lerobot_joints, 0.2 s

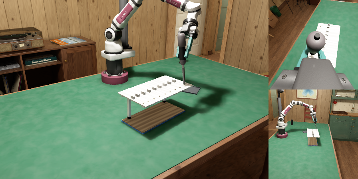R joints -25 35 75 -72 84 90, 514 48 274, 36 -60 -72, -92 -34 -17, 29. Camera 1231 -710 570, -75 52 -41, 57 82 0
{"j1.pos": -24.5, "j2.pos": 35.0, "j3.pos": 75.3, "j4.pos": -71.7, "j5.pos": 84.4, "j6.pos": 90.3, "grip.pos": 37}

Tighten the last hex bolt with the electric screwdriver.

{"j1.pos": -24.5, "j2.pos": 35.0, "j3.pos": 75.2, "j4.pos": -71.7, "j5.pos": 84.6, "j6.pos": 90.1, "grip.pos": 0}
